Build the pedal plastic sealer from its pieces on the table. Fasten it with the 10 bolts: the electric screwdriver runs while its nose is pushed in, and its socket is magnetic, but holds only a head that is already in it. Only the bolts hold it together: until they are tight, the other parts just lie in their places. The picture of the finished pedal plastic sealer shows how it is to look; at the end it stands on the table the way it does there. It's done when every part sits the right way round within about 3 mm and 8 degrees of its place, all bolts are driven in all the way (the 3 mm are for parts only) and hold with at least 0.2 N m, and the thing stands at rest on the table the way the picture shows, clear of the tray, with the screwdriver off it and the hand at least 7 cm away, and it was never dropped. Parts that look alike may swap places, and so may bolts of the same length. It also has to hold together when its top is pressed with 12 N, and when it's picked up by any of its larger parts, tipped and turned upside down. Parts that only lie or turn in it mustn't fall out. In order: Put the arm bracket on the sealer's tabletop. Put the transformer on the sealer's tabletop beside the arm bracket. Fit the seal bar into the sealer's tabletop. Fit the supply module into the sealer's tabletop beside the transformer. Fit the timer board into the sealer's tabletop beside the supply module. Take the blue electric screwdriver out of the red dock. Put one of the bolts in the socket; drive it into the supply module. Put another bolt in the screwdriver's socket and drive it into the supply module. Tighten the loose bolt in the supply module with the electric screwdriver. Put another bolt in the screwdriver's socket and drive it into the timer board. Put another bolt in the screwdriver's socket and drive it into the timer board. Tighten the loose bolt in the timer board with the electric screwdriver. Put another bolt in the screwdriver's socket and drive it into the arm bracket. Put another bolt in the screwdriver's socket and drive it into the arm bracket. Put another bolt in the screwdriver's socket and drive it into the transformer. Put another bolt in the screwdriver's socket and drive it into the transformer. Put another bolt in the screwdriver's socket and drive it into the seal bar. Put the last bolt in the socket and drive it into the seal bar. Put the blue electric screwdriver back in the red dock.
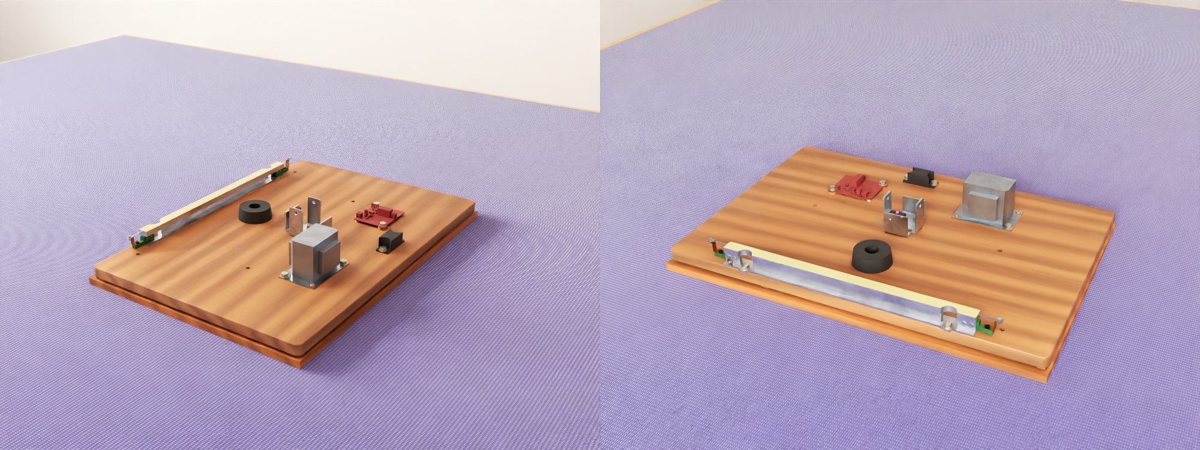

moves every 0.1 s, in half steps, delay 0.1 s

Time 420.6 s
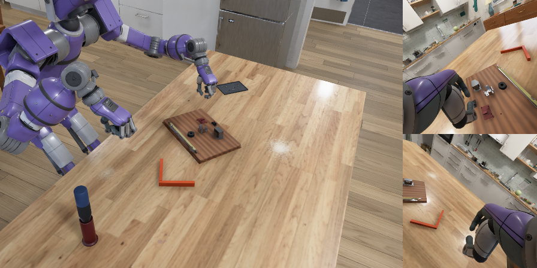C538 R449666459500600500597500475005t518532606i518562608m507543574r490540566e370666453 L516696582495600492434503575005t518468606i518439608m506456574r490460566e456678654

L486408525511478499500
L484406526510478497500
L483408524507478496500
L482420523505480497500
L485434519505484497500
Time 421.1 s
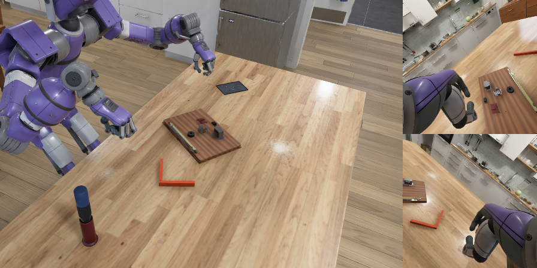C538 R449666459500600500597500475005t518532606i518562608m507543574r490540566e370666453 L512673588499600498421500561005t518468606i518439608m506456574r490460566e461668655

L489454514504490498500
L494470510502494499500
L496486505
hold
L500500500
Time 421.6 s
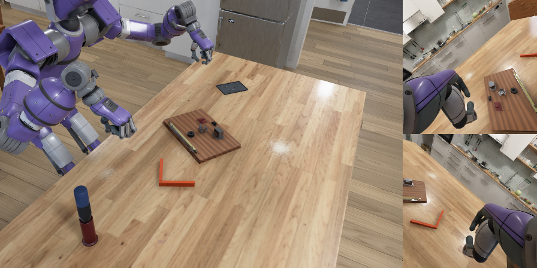C538 R449666459500600500597500475005t518532606i518562608m507543574r490540566e370666453 L511666591500600500418500557005t518468606i518439608m506456574r490460566e462664655

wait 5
B500505500
B501513499
B501521499
B502527499
B502530499
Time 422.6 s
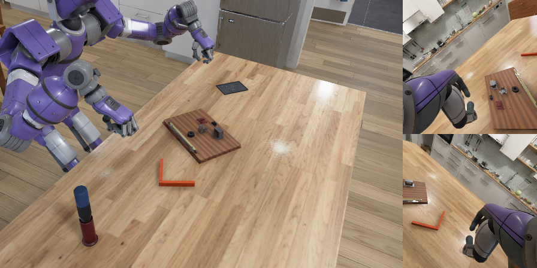C538 R452666464500600500597500475005t518532606i518562608m507543574r490540566e374666460 L513666595500600500418500557005t518468606i518439608m506456574r490460566e466664662

B502530499
B501526499
B501519499
B501510499
hold
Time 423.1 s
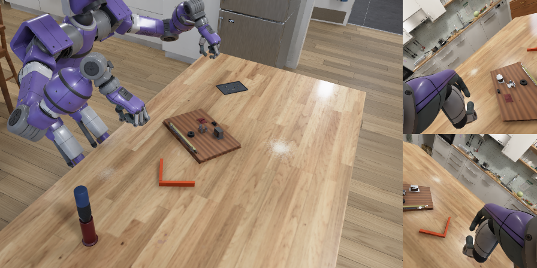C538 R458666476500600500597500474005t518532606i518562608m507543574r490540566e379666470 L520666607500600500418500557005t518468606i518439608m506456574r490460566e472664672

hold
hold
hold
hold
hold
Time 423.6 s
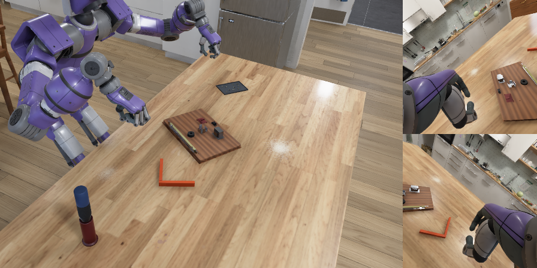C538 R458666476500600500597500474005t518532606i518562608m507543574r490540566e379666470 L520666606500600500418500557005t518468606i518439608m506456574r490460566e472664671

hold
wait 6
Rt502501501i499503502
Rt515507504i499521510m499502515r500499506
Rt536522501i501548510m497525544r499506531
Rt545538490i513571490m498575546r494544553
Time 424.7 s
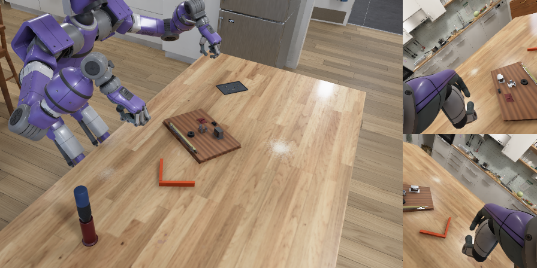C538 R458666476500600500597500474008t527535609i517575615m506543584r490539570e379666470 L520666606500600500418500557005t518468606i518439608m506456574r490460566e472664671

Rt534548476i515560477m500604512r490596531
Rt516535479i513533477m500583484r493595501
Rt501521486i507512487m502539477r490559478
Rt500507496m501513487
Rt499503499m501507492r496509489
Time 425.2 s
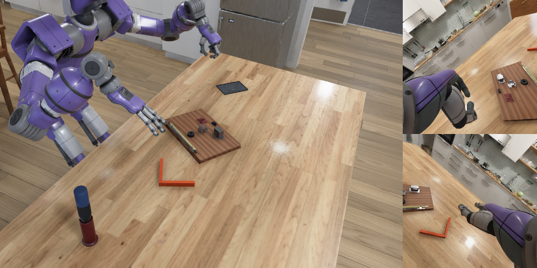C538 R458666476500600500597500474046t569586587i533644596m505651605r480641602e379666470 L520666606500600500418500557005t518468606i518439608m506456574r490460566e472664671

hold
hold
hold
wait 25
R497500495503504496500
R495498489506508490500
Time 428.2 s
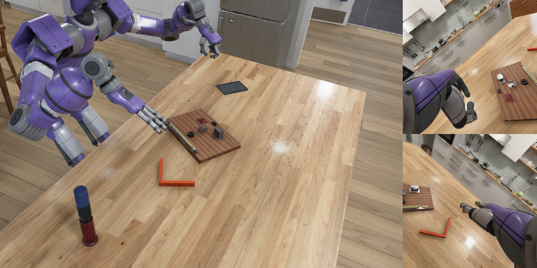C538 R458666476501600500597500474049t568588587i534646594m505657598r477648593e378666470 L520666606500600500418500557005t518468606i518439608m506456574r490460566e472664672

R489498483513514482500
R486498478519520475500
R483498471524526468500
R479496468527530461500
R478496466529530460500e448562535
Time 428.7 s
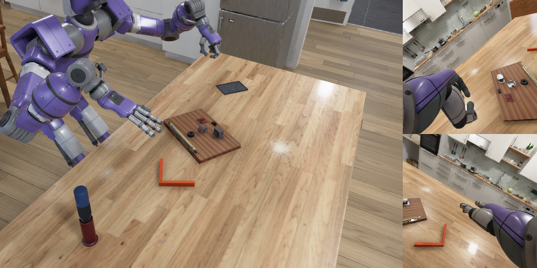C538 R455665470523597513589485457049t568588587i534646594m505657598r477648593e364673472 L520666606500600500418500557005t518468606i518439608m506456574r490460566e472664672

R477498464529532460500
R477502464527532461500
R476502467527532461500
R476502467527532461500
R476502467529532460500
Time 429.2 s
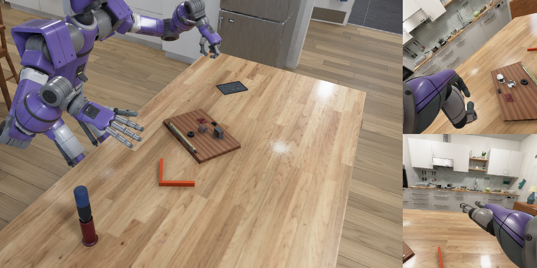C538 R450664462560576524565471429049t568588587i534646594m505657598r477648593e358692486 L520666606500600500418500557005t518468606i518439608m506456574r490460566e472664672

R479502468529532460500
R481500472528530463500
R480502470527532461500
R483500471527532461500
R483502471527530461500
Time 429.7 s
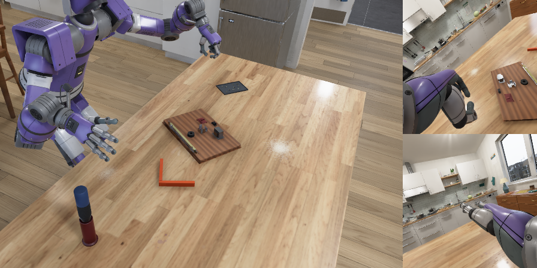C538 R446663454588544517531474408049t568588587i534646594m505657598r477648593e362707504 L520666606500600500418500557005t518468606i518439608m506456574r490460566e472664672

R485502470527530461500
R482502469527532461500
R481502467526532464500e549526560
R476502458522532468500e524514537
R470502446517534476500e500506513
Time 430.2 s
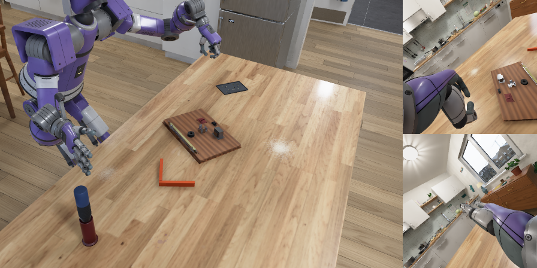C538 R441662445600509498498493400049t568588587i534646594m505657598r477648593e372714519 L520666606500600500418500557005t518468606i518439608m506456574r490460566e472664672

R463502431508534485500e486498489
R459500420503534492500
R456502410501532497500
R456504410502532499500e528488476
R460514422500528500500
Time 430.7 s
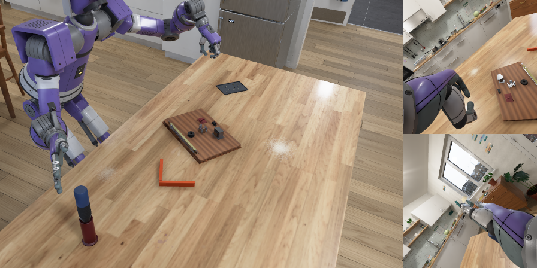C538 R431662424595500469469499405049t568588587i534646594m505657598r477648593e374712514 L520666606500600500418500557005t518468606i518439608m506456574r490460566e472664671

R468528442500522500500
R478544462501516502500
R487554480
R495556491500504500500
R498552496
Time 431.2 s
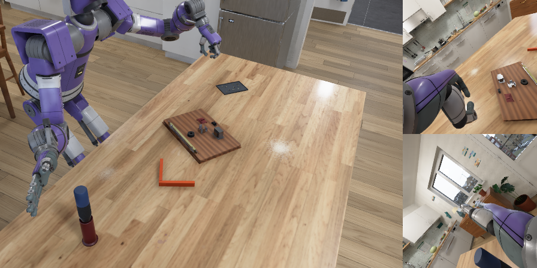C538 R424671412590500456456499410049t568588587i534646594m505657598r477648593e374713517 L520666606500600500418500557005t518468606i518439608m506456574r490460566e472664672

R502540499
R502526499
R500512500
hold
hold
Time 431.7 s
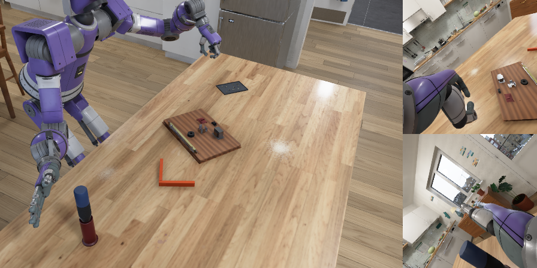C538 R424679412590500456456499410049t568588587i534646594m505657598r477648593e373714519 L520666606500600500418500557005t518468606i518439608m506456574r490460566e472664672

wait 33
R503500501
R510504502
R521508501
R537514501
R549516504
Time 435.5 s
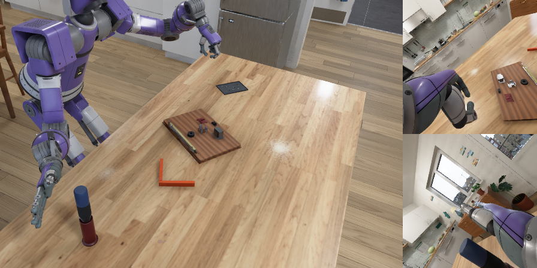C538 R427680412590500456456499410049t568588587i534646594m505657598r477648593e377714520 L520666606500600500418500557005t518468606i518439608m506456574r490460566e472664672

R554516504
R549512504499500498500
R539508502
R530504501
R523500502
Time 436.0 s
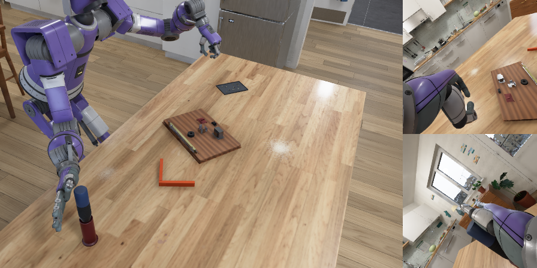C538 R439683413590499456456499410049t568588587i534646594m505657598r477648593e386713522 L520666606500600500418500557005t518468606i518439608m506456574r490460566e472664671

R519500502
R515498499
R511498499
hold
hold
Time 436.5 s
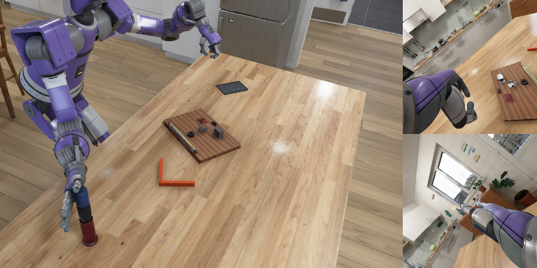C538 R443683413590499456456499410049t568588587i534646594m505657598r477648593e389712522 L520666606500600500418500557005t518468606i518439608m506456574r490460566e472664672

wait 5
Rt500500499i500499500
Rt500501498i497489511m500494506r500499502
Rt499504496i493465519m500473519r503486513
Rt497506495i490447511m499447519r507461521
Rt496506496i492449497m499444505r509442513
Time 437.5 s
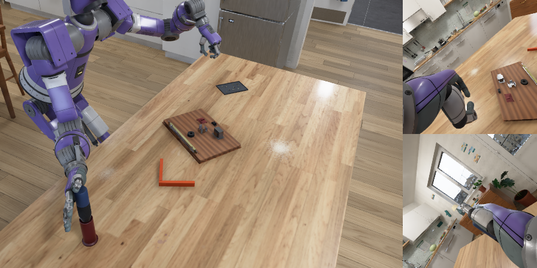C538 R443683413590499456456499410025t568590584i529621614m505639613r479639603e389712522 L520666606500600500418500557005t518468606i518439608m506456574r490460566e472664672

Rt497504497m500460494r506452498
Rt498502498m500480494r503474494
Rt499501499i500497498m500491498r501490497
Ri500499499r500494498
Rm500498499r500496498
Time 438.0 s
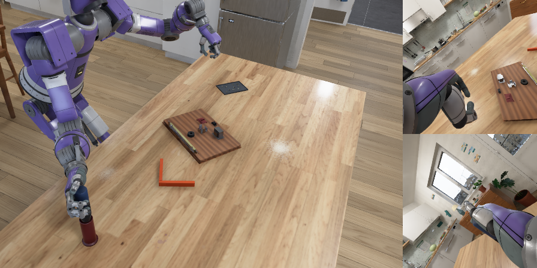C538 R443683413590499456456499410000t564595580i523581605m505585612r487582608e389712522 L520666606500600500418500557005t518468606i518439608m506456574r490460566e472664672

hold
hold
Ri499488494m500487493r501487493
Ri499487493m500486492r501486492
Ri500488492m500486492r501487492
Ri500490491m500488490r500489490
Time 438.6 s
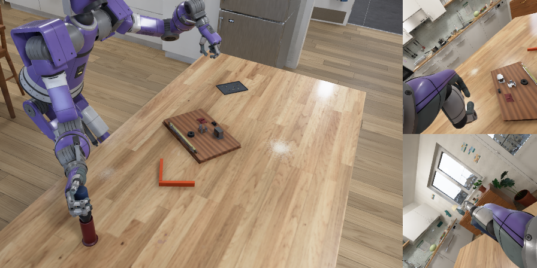C538 R443683413590499456456499410000t564595580i522569599m505572604r488566599e389712522 L520666606500600500418500557005t518468606i518439608m506456574r490460566e472664672

Ri500491491m500490490r500491490
Ri500492490m500491489r500492489
Ri500494490m500493489r500499499
Ri500501502m500493489r500501502
Rm500493488
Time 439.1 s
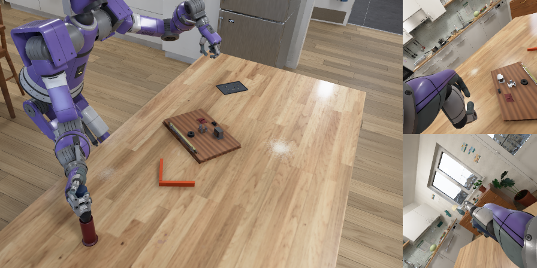C538 R443683413590499456456499410000t564595580i522557586m505557588r487556589e389712522 L520666606500600500418500557005t518468606i518439608m506456574r490460566e472664672

Ri500499499m500499499r500499499
Ri500499498m500499499
Ri500498498m500499498r501498498
Ri500498497m500499497r501498497
R499502498m500498497r500498497
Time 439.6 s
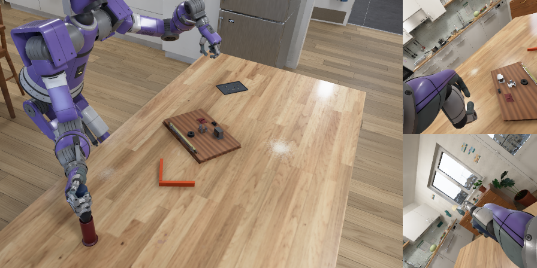C538 R443683413590499456456499410000t564595580i522558588m505554587r488556589e389712522 L520666606500600500418500557005t518468606i518439608m506456574r490460566e472664672

Ri500498497r500498497
R501502497i500498497
R500500496m500499497
R500500496m500499497r500498498
R500500496i500498497m500499497
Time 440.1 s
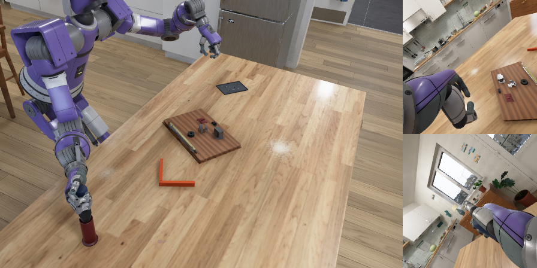C538 R443683412590499456456499410000t564595580i522556586m505553586r488554587e389712521 L520666606500600500418500557005t518468606i518439608m506456574r490460566e472664672

R500500496
R500502496m500499497r500498498
R501502497m500499497
R501502497
Rm500499497r500499498
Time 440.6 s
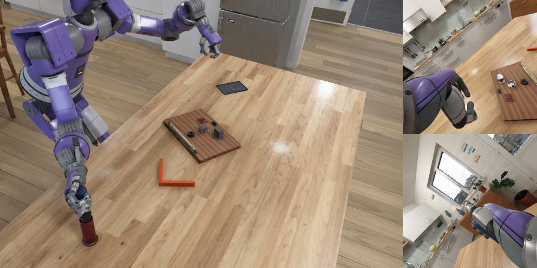C538 R443683411590499455455499410000t565595580i522555586m505552586r488552586e390712520 L520666606500600500418500557005t518468606i518439608m506456574r490460566e472664672

R502500499
Ri500498497m500499497r500499498
hold
Rm500499497r500499498
hold
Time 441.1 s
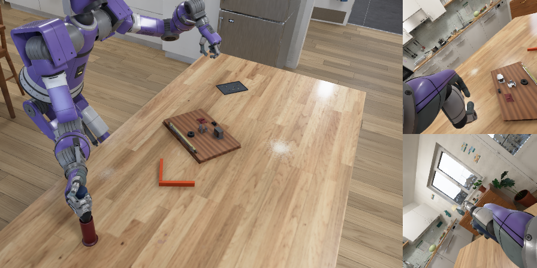C538 R443683411590499455455499410000t565595580i522554585m505551585r488551585e390712520 L520666606500600500418500557005t518468606i518439608m506456574r490460566e472664672

Rr500499498
Rm500499497
hold
Rr500499498
R500498500
R500494500
R500486500
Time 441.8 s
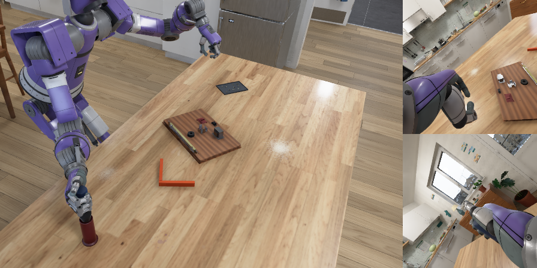C538 R443683411590499456456500410000t565595580i522554585m505551585r488550585e390712520 L520666606500600500418500557005t518468606i518439608m506456574r490460566e472664672

R498478501r500499498
R498470501i500498497m500499496
R499466503r500499498
R501458502
R500452500m500499496r500499498
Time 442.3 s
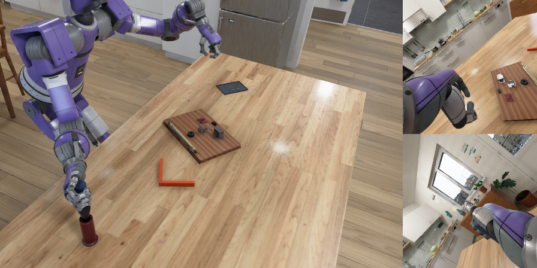C538 R443675411590498456456500410000t565595580i522553585m505550585r488550585e392711519 L520666606500600500418500557005t518468606i518439608m506456574r490460566e472664672

R501444497499500503500
R501440497r500499498e516486474
R500438500m500499496e501486468
R498436501501500502500e484488461
R498440501i500499497r500499497
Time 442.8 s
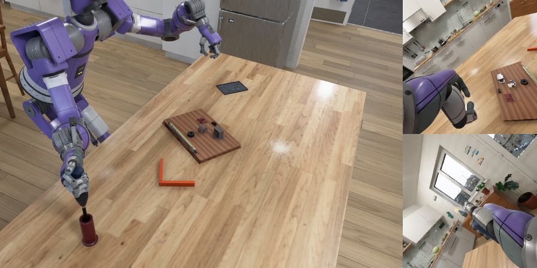C538 R443660411590499456456499410000t565595580i522552585m505549584r488549584e394707512 L520666606500600500418500557005t518468606i518439608m506456574r490460566e472664671

R498448501m500499496
R501458502
R501472502r500499498
R501484502
hold
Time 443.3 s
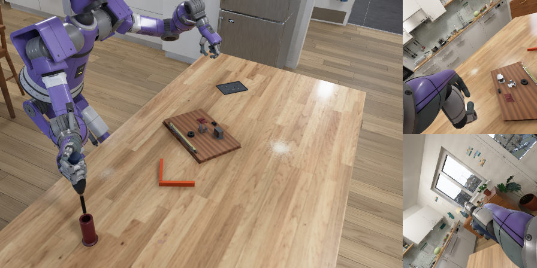C538 R443651411590499456456499410000t565595580i522552585m505549584r488548584e396704507 L520666606500600500418500557005t518468606i518439608m506456574r490460566e472664672

Rr500499497
Rm500499496
Ri500499496
R498498501r500499497
hold
hold
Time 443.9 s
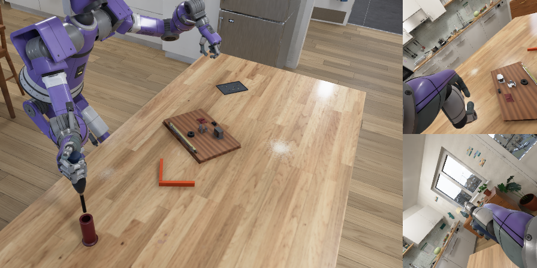C538 R443651411590499456456499410000t565595580i522552585m505548584r488548584e396704507 L520666606500600500418500557005t518468606i518439608m506456574r490460566e472664672

Ri500499496r500499497
hold
hold
Rm500499496r500499497
hold
hold
Ri500499496
Rr500499497
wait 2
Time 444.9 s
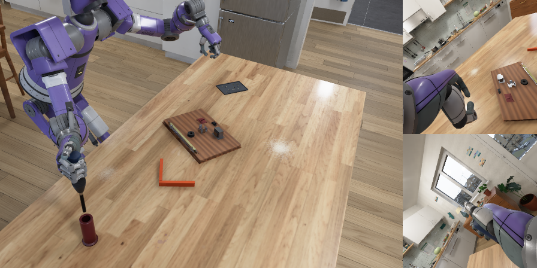C538 R443651411590499456456499410000t565595580i522551584m505547584r488547583e396704507 L520666606500600500418500557005t518468606i518439608m506456574r490460566e472664672

Rm500499496
hold
Ri500499496r500499497
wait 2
Ri500499496m500499496r500499497
hold
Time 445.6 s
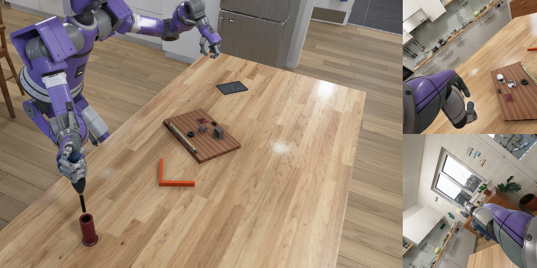C538 R443651411590499456456499410000t565595580i522551584m505547583r488547583e396704507 L520666606500600500418500557005t518468606i518439608m506456574r490460566e472664672

hold
Ri500499496m500499495r500499497
hold
hold
Rr500499497
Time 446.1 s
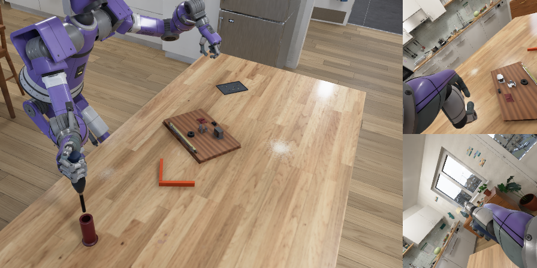C538 R443651411590499456456499410000t565595580i522550584m505546583r488546583e396704507 L520666606500600500418500557005t518468606i518439608m506456574r490460566e472664672

Ri500499496
hold
hold
Rr500499497
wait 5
R502498504
R507500510501498502500
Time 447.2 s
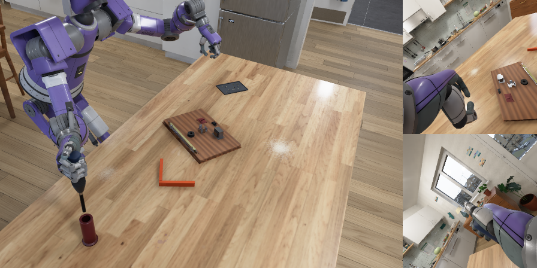C538 R443651411590499456456499410000t565595580i522550584m505546583r488545582e396704507 L520666606500600500418500557005t518468606i518439608m506456574r490460566e472664672

R514500522501494502500e494506505
R523500536500490500500e480512506
R529498548500488500500e470514507
R534498561498484501500
R539496572498482501500e480516517
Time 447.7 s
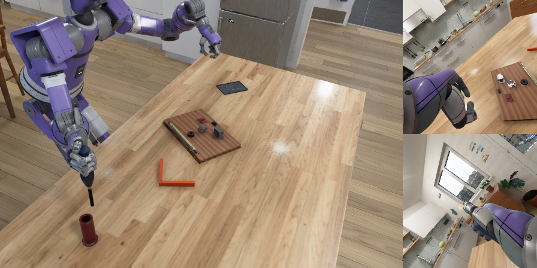C538 R449651421593498464463499407000t565595580i522550584m505546583r488545582e391707510 L520666606500600500418500557005t518468606i518439608m506456574r490460566e472664672

R542498577500480500500e471516510
R543496575500480500500
R542496573498480501500e480510510
R544498577498480501500e475508504
R541498580500480500500e476508506
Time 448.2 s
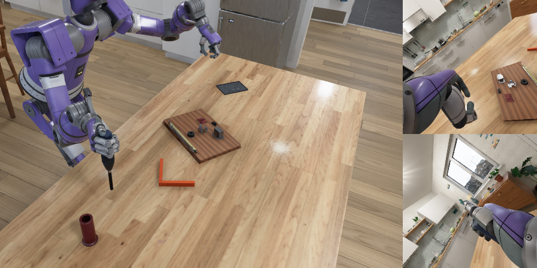C538 R461651442598497480480498402000t565595580i522549584m505546583r488545582e386710513 L520666606500600500418500557005t518468606i518439608m506456574r490460566e472664671

R538500579501480502500
R539498581501480502500e486504503
R541498580501480502500e482504496
R539500577499480503500
R538502575499480503500
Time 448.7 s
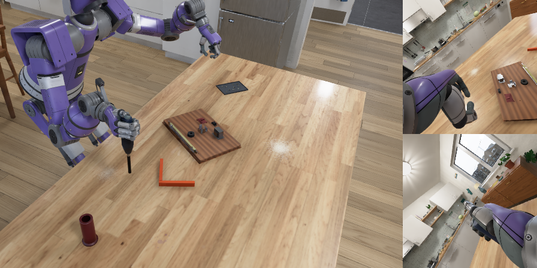C538 R472651463600497497497498400000t565595580i522549584m505546583r488545582e384711516 L520666606500600500418500557005t518468606i518439608m506456574r490460566e472664672

R539502577500480500500e497504504
R537498577500480500500e493500490
R538496579499480503500
R538494579499480503500e513498504
R539494581500478500500e513498500
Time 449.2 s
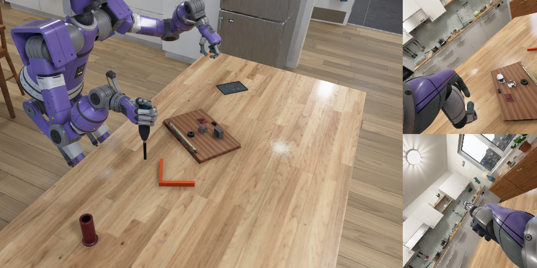C538 R482651484599497514514498401000t565595580i522549584m505546583r488545582e386712517 L520666606500600500418500557005t518468606i518439608m506456574r490460566e472664672

R540498578500478500500e508494485
R539500577499480503500e512494489
R540500578499480503500
R542498577501480502500e522494495
R542498577500480500500r500499497e520490481
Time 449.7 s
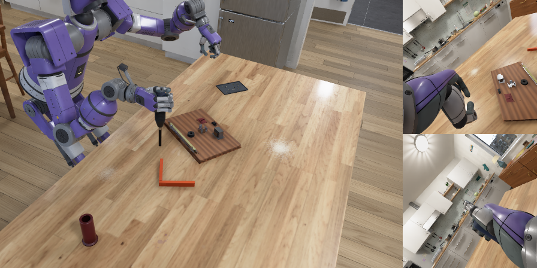C538 R492651505595497532532499405000t565595580i522549584m505546583r488545582e390710517 L520666606500600500418500557005t518468606i518439608m506456574r490460566e472664672

R540500574498480501500
R540502578498478501500e528492497
R541502580499478503500e529486490
R540500578499480503500i500499496e529486490
R535502568501484502500e526484489
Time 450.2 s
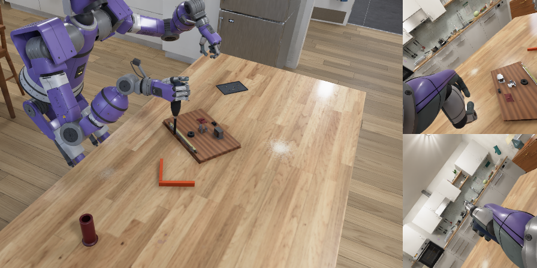C538 R503651526587497548548498412000t565595580i522549584m505546583r488545582e397707516 L520666606500600500418500557005t518468606i518439608m506456574r490460566e472664672

R528504555501486502500e522486482
R520502539498490501500
R511500521498494501500
R504498512
hold
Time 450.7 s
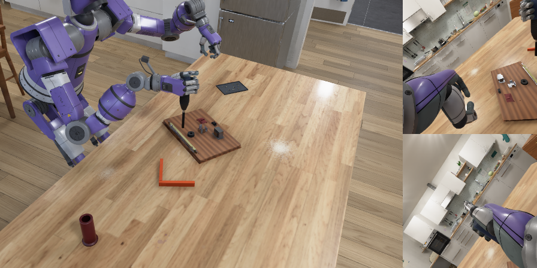C538 R507652536583496555555499416000t565595580i522549584m505546583r488545582e401706515 L520666606500600500418500557005t518468606i518439608m506456574r490460566e472664671

hold
R499500498498500501500
hold
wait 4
B500501500
B499505500
